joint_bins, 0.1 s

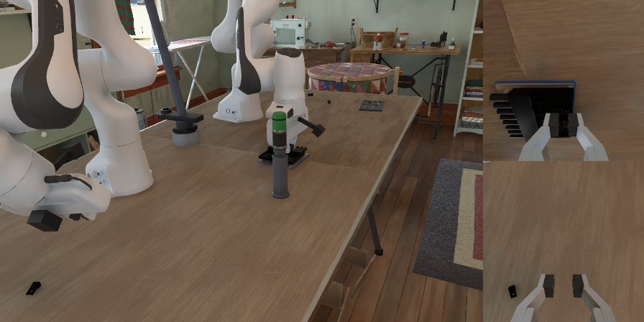R joints -54 13 -8 131 21 70 -179, 308 -695 907, 4 59 -80, 97 18 18, 21. L joints 55 29 -7 123 9 29 38, 441 -58 823, -1 -1 -100, -7 -100 1, 11. Camera 875 -1063 1251, -47 79 -39, 87 49 -6

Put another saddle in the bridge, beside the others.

127 131 125 131 119 112 122 68 128 129 128 128 128 127 128 23
